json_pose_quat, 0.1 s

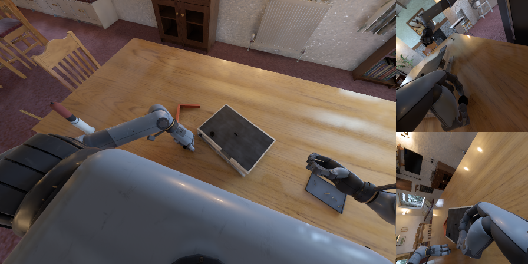R 363 -289 193, -8 100 5, 81 9 -58, 0, tips 17 39 108, 24 50 109, 6 44 72, -13 41 64. L 322 169 22, 0 -3 -100, 3 100 -3, 9, tips 17 -28 108, 25 -62 109, 6 -44 71, -13 -41 63. Base. Head 21 62. Camera 110 23 649, 44 17 -88, 36 -93 0
{"right": {"position": [0.363, -0.289, 0.193], "rotation": [0.657, -0.601, -0.340, -0.303], "gripper": 0.000, "thumb": [0.017, 0.039, 0.108], "index": [0.024, 0.050, 0.109], "middle": [0.006, 0.044, 0.072], "ring": [-0.013, 0.041, 0.064]}, "left": {"position": [0.322, 0.169, 0.022], "rotation": [0.002, 0.016, 1.000, -0.016], "gripper": 0.009, "thumb": [0.017, -0.028, 0.108], "index": [0.025, -0.062, 0.109], "middle": [0.006, -0.044, 0.071], "ring": [-0.013, -0.041, 0.063]}, "base": [0.000, 0.000, 0.000], "head": [0.366, 1.086]}

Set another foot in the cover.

{"right": {"thumb": [0.018, 0.041, 0.107], "index": [0.024, 0.049, 0.108]}, "left": {"position": [0.322, 0.169, 0.053], "rotation": [0.001, 0.016, 1.000, -0.016], "gripper": 0.007, "thumb": [0.017, -0.028, 0.107], "index": [0.025, -0.059, 0.108]}}
